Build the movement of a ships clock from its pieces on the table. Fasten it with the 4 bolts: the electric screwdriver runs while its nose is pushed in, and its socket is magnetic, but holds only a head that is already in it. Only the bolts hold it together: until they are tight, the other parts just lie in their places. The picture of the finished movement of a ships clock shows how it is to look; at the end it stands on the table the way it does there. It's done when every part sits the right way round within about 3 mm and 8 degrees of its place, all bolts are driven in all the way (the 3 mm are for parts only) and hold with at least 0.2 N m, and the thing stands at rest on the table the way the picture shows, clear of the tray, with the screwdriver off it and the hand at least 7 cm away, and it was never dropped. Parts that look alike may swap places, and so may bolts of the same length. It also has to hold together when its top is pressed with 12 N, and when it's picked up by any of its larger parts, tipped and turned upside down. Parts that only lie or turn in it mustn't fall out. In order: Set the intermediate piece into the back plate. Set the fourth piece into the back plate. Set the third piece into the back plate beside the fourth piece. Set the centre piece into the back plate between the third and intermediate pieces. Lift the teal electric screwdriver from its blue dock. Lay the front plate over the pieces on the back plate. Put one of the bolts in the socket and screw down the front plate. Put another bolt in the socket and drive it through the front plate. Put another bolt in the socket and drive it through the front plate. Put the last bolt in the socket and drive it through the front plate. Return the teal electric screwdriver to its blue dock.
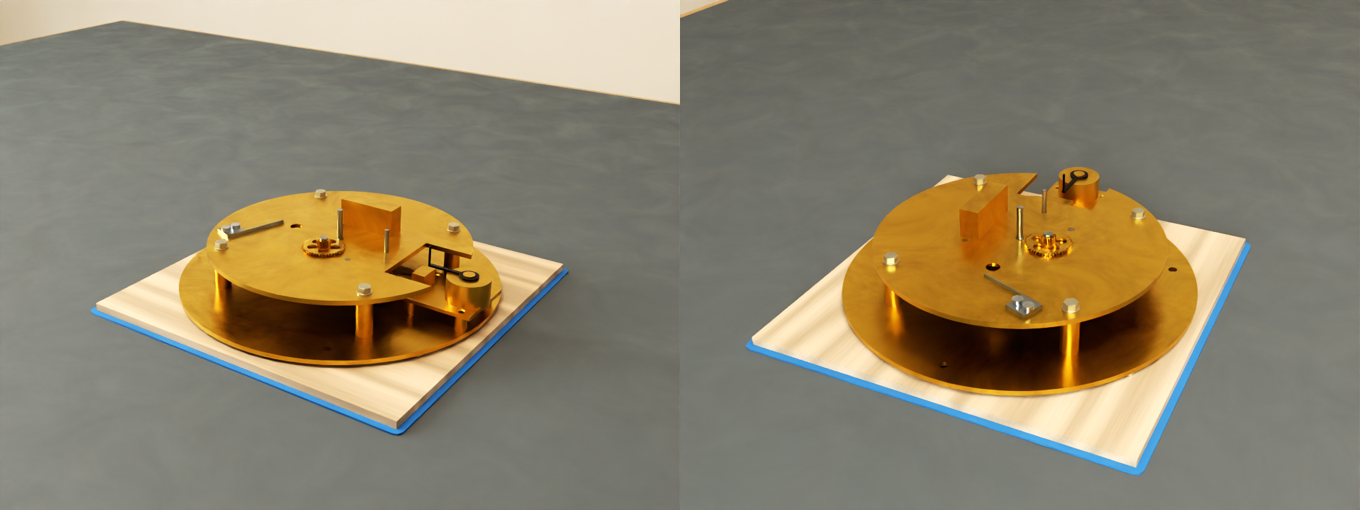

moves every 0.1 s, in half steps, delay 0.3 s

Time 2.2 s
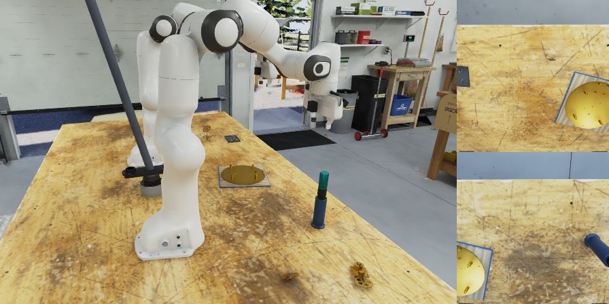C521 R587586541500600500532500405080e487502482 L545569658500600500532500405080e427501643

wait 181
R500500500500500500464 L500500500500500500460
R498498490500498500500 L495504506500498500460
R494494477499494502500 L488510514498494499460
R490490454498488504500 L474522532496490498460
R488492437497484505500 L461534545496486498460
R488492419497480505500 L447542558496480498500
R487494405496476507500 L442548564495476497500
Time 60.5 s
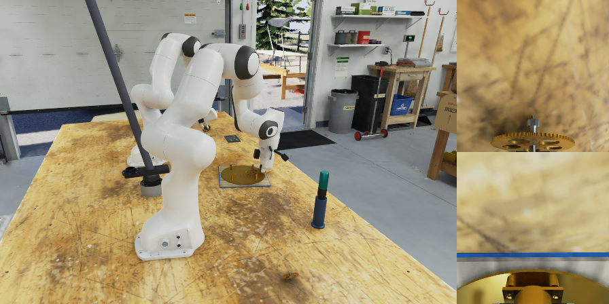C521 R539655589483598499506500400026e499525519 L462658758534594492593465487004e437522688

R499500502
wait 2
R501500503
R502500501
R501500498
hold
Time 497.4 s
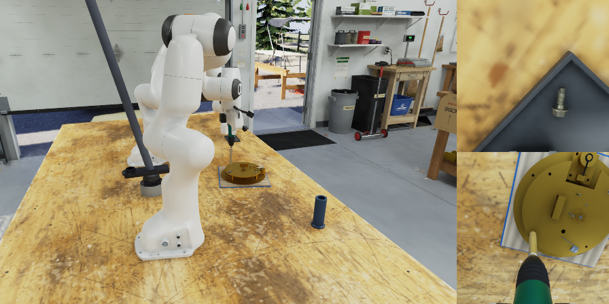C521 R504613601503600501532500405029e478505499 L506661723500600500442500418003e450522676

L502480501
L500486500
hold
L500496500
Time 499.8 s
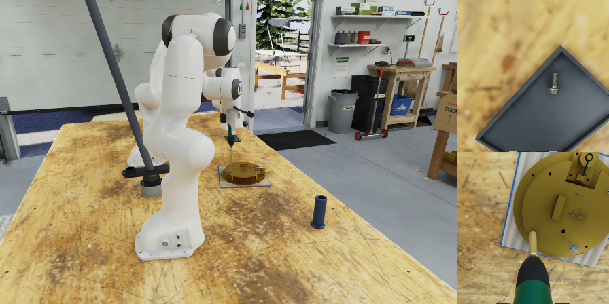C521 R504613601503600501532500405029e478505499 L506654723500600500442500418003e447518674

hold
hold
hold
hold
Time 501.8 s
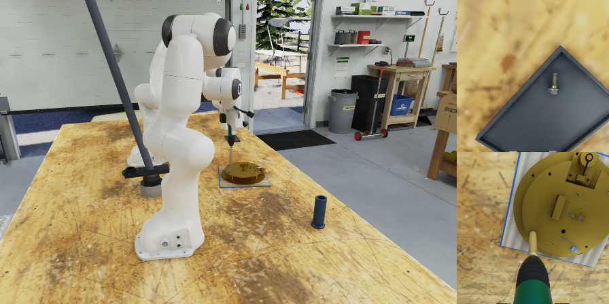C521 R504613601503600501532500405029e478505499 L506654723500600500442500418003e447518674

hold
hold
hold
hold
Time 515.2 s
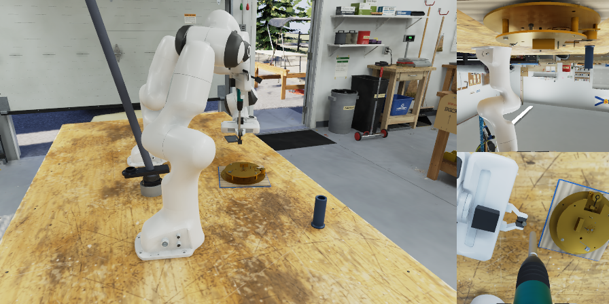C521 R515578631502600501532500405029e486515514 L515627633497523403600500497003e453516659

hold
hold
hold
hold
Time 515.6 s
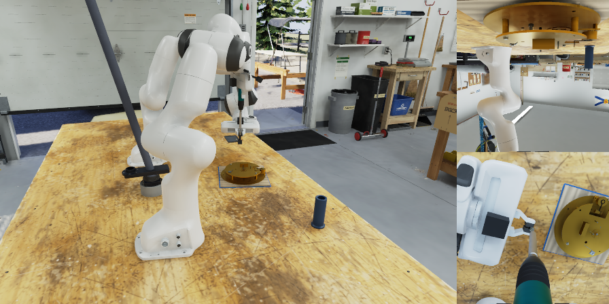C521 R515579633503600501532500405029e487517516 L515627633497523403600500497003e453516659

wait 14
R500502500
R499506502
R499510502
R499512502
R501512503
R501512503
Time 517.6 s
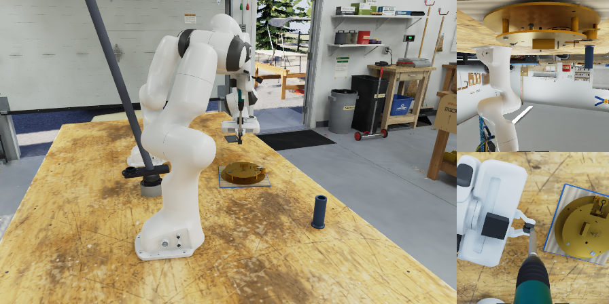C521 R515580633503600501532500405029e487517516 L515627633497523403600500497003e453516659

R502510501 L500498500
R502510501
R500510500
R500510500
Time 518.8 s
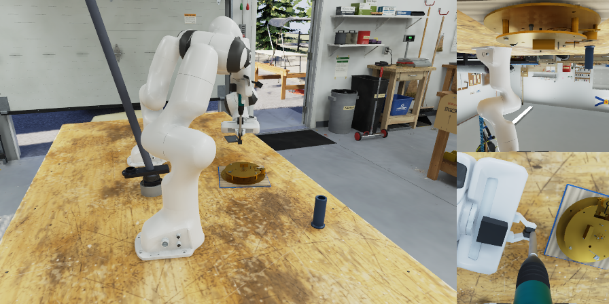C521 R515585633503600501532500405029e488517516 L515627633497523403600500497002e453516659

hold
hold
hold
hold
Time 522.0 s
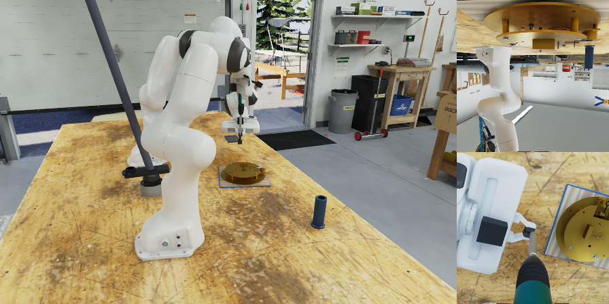C521 R516585633503600501532500405029e488518517 L515627633497523403600500497002e453516659

hold
hold
hold
hold
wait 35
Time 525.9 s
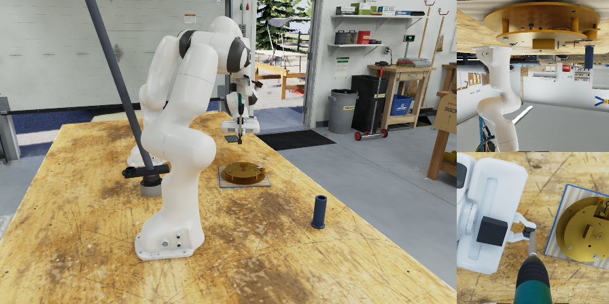C521 R516585633503600501532500405029e488518517 L515627633497523403600500497002e453516659

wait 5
L500498500500500500515
R500500500
R500496500
R500492500
R499488502 L499502502
L500500509
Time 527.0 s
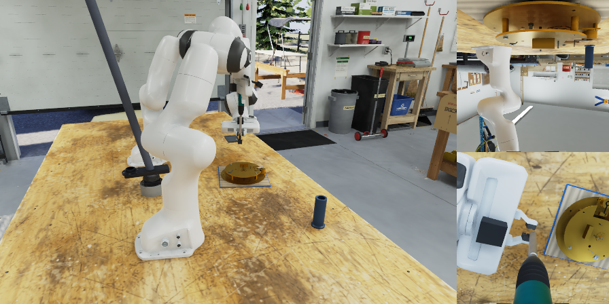C521 R516585633503600501532500405029e488518517 L515627633497523403600500497017e453516659

R501496498 L500500521
R505496491 L504500536503502499500
R510496481 L504502549507508499496
R519502465 L501506566516518499500
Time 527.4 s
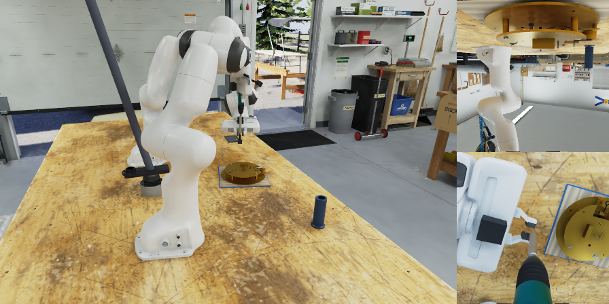C521 R515584633503600501532500405029e488517516 L515627635497523403600500497017e453516660

R525512448 L497514580527528496500
R532520431 L494522589538538493500
R534528423 L494530594545548487500
R534538423 L492532597550554483500
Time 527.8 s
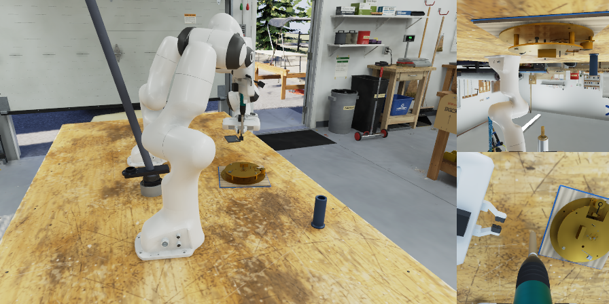C521 R519585626503600501532501405029e487513511 L515628649486534407599500485013e454518662

R530546430 L492530597551556477500
R528552442 L494528601549556471500
R522554457 L494530601547556466500
R515554472 L495530599543554461500
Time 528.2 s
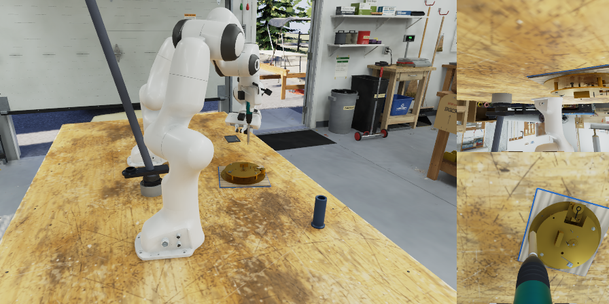C521 R526593610503600502532501405029e484508502 L513635669463565434587499450013e456519661

R508548481 L499530597540556458500
R505536487 L500528595535556455500
R505520491 L500526590530554452500
R503508495 L498528585524548454500
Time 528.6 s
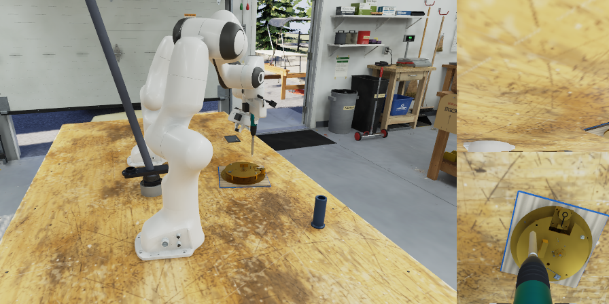C521 R530604603503600501532500405029e486508501 L512641691466590473560499420013e453515659

L498532573519540460500
L499536554511530470500e509512523
L500534534506518480500
L501528516503508490500
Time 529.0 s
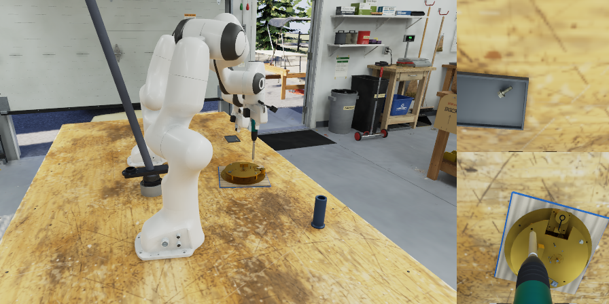C521 R530608602503600501532500405029e486508501 L513647709491600497527499404013e449514662

L499518506
L501510498
hold
L500500500
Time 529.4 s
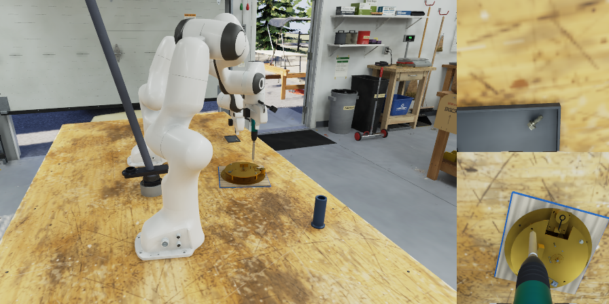C521 R530607602503600501532500405029e486508501 L513653714499600499519500402013e452517665

hold
hold
hold
hold
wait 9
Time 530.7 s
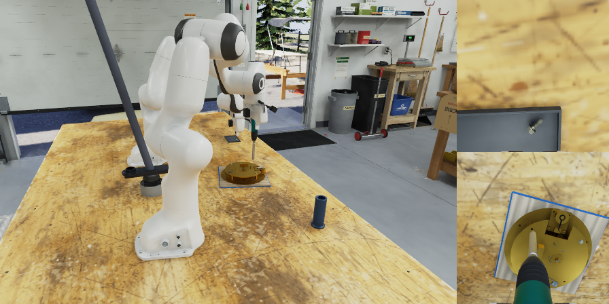C521 R530607602503600501532500405029e486508501 L513653714500600500519500402013e452517665

hold
hold
hold
hold
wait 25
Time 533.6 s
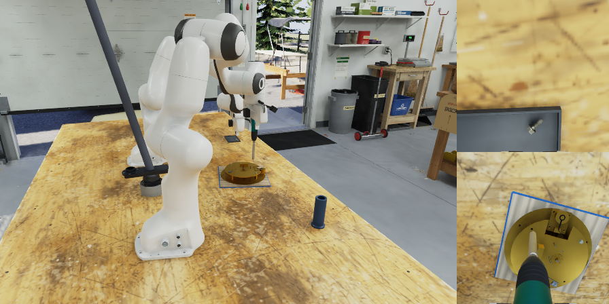C521 R530607602503600501532500405029e486508501 L513653714500600500519500402013e452517665

hold
hold
hold
hold
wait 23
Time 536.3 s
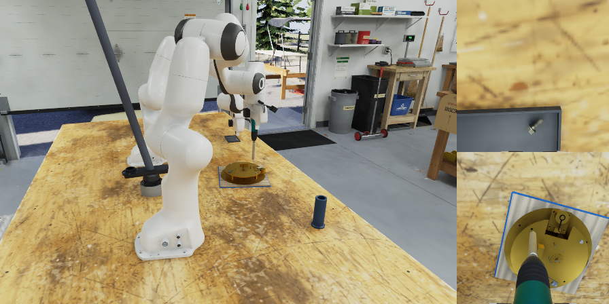C521 R530607602503600501532500405029e486508501 L513653714500600500519500402013e452517665

hold
hold
hold
hold
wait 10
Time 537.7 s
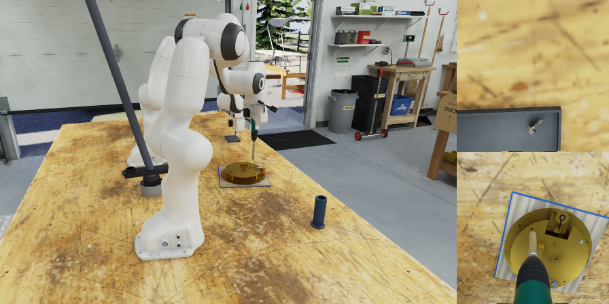C521 R530607602503600501532500405029e486508501 L513653714500600500519500402013e452517665

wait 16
R500500500 L500502500500504500504
R500502500 L498508499501512498500
R499506502 L496514500500522500500
R499510502 L494520499500532500497
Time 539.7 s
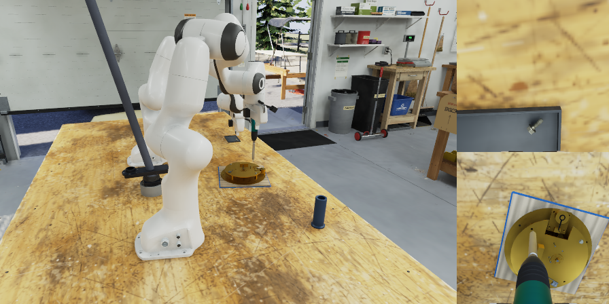C521 R530607602503600501532500405029e486508501 L513653714500600500518500402014e452517665

R501512503 L496522500500536500500
R502512501 L493522501500532500500
R502512501 L495518502500524500500
R500510500 L497512501500512500500
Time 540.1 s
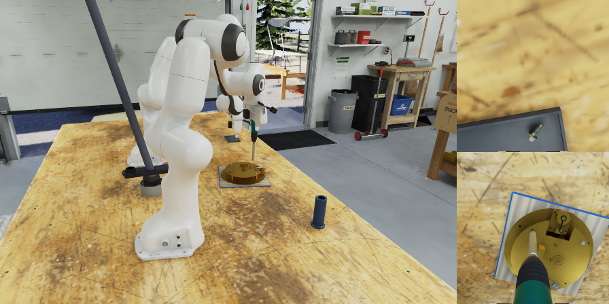C521 R530610602503600501532500405029e487509502 L512657713500600500496500400014e453519668

R500510500 L500508500
R500510500 L499506502501500498500
R500510500 L500508500
R500508500 L501506498
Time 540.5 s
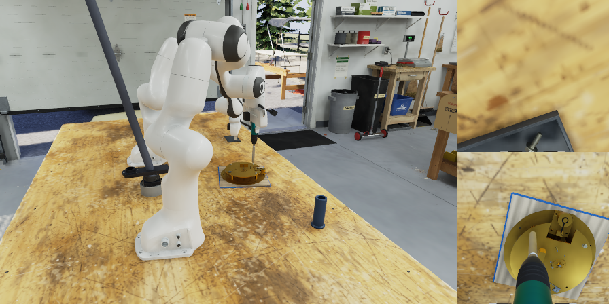C521 R530612602503600501532500405029e488509503 L511660714500600500485500401014e454521670

R499510502 L501506498
R499510502
L500504500
hold
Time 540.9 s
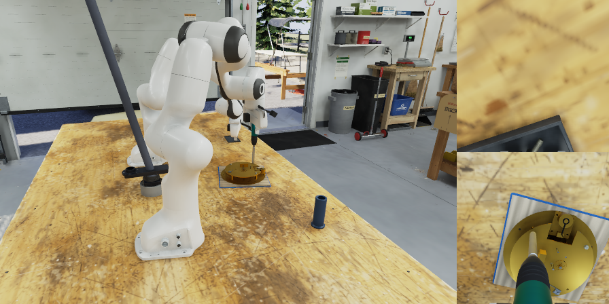C521 R531613603503600501532500405029e489510503 L511661714500600500485500401014e454522671

hold
R498508499 L500500500
L499502502500500500486
hold
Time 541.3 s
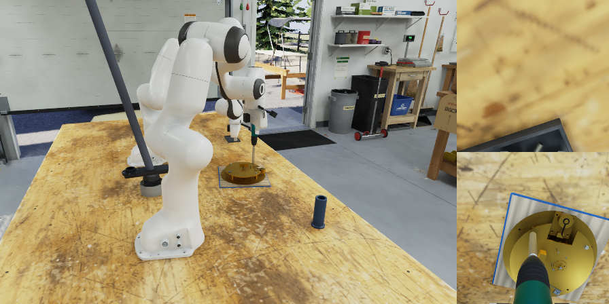C521 R531613603503600501532500405029e489510504 L511662714500600500485500401014e455522671

R500508500 L500500500
hold
hold
hold
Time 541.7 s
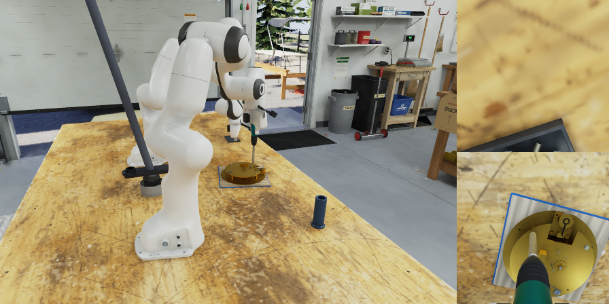C521 R530614603503600501532500405029e489510504 L511662714500600500485500401008e455522671

hold
hold
L500498500
L500496500
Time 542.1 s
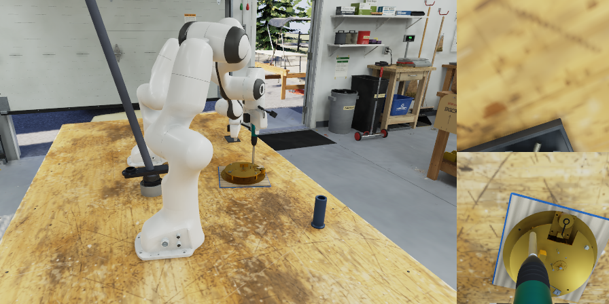C521 R530614603503600501532500405029e489510504 L511662714500600500485500401008e455522671

L498492499
L495490502
L491490504
L486492509
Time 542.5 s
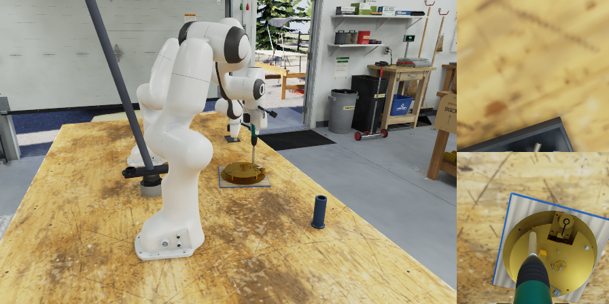C521 R530614603503600501532500405029e489510504 L511661714500600500485500401008e454521670

L482494509
L480496508
L479502505
L486506504
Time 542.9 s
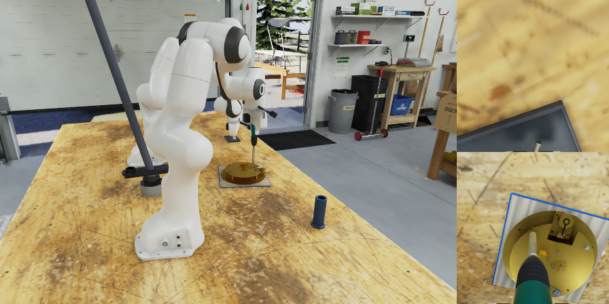C521 R530614603503600501532500405029e489510504 L508659715500600500485500401008e452520671

L492506503
L496508503
L499508502
L500508500
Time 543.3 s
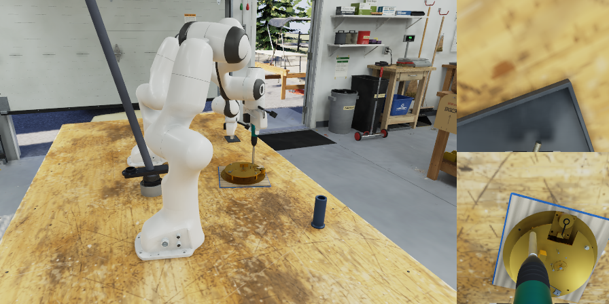C521 R530614603503600501532500405029e489510504 L505660716500600500485500401008e451520671

hold
L500504500
hold
L500504500
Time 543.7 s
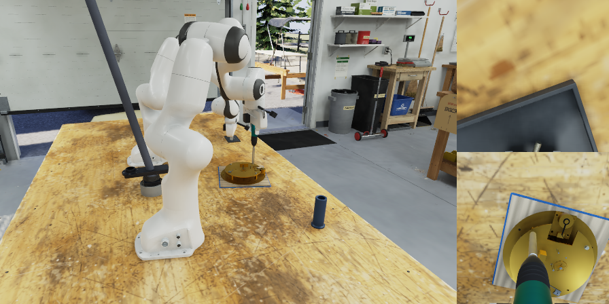C521 R530614603503600501532500405029e489510504 L505661716500600500485500401008e452520672

L503502499500500500515
hold
hold
L498500499500500500494
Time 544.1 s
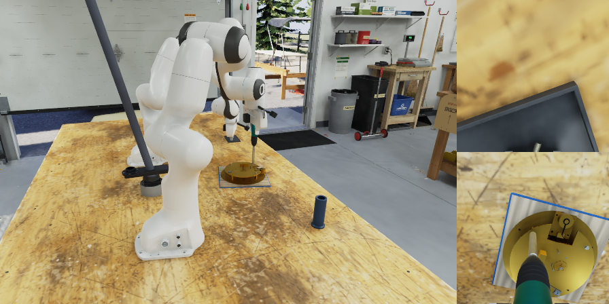C521 R530614603503600501532500405029e489510504 L505662716500600500485500401008e452521672

L500500500500500500491
hold
hold
hold
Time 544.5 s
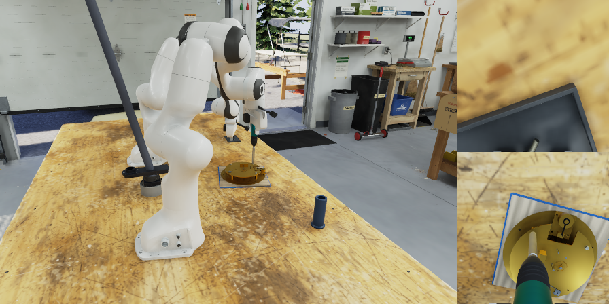C521 R530614603503600501532500405029e489510504 L505662716500600500485500401011e452521672

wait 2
L500498500
L499496502
L499492502
L497488501
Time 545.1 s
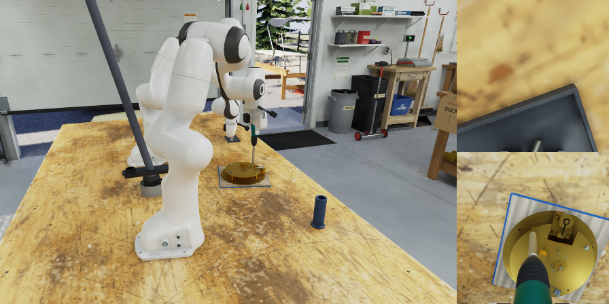C521 R530614603503600501532500405029e489510504 L505662716500600500485500401014e452521672

L500482500
L501476498
L501472498
L500470500
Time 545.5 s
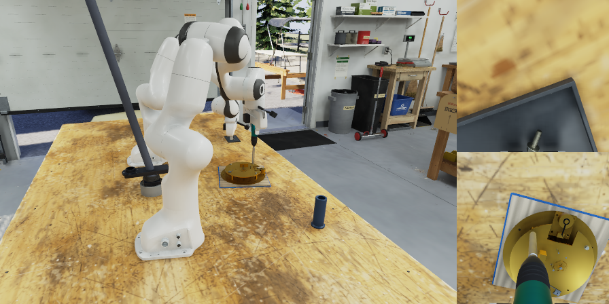C521 R530614603503600501532500405029e489510504 L505659716500600500485500401014e451519671

L500474500
L500482500
L500490500
hold
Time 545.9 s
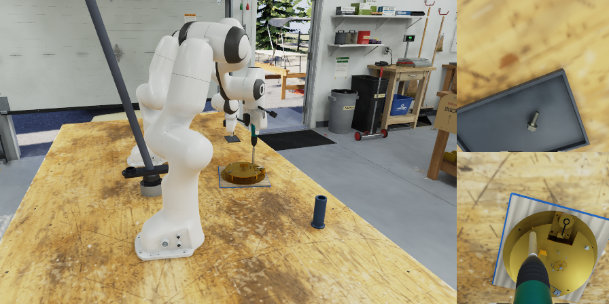C521 R530614603503600501532500405029e489510504 L505653716500600500485501401014e447516669

hold
hold
hold
hold
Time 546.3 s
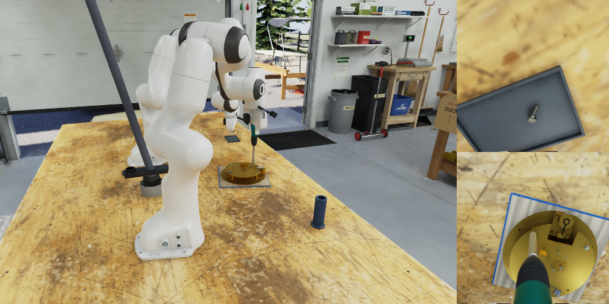C521 R530614603503600501532500405029e489510504 L505652716500600500485500401014e447515668

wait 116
L500500500500500500503
L503504499500506500500
L506510497500514500500
L510518494500526500495
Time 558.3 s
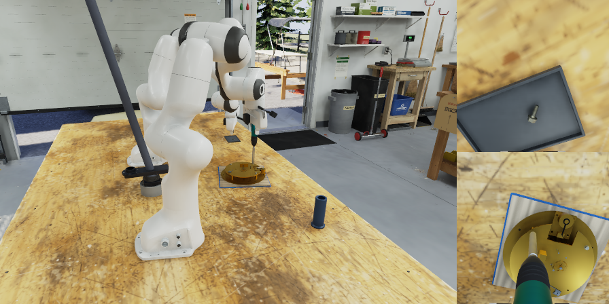C521 R530614603503600501532500405029e489510504 L505652716500600500485500401014e447515668

L515524492500536500500
R500508500 L518528491499538502500
L517526493500534500500
R500510500 L511522497500524500500
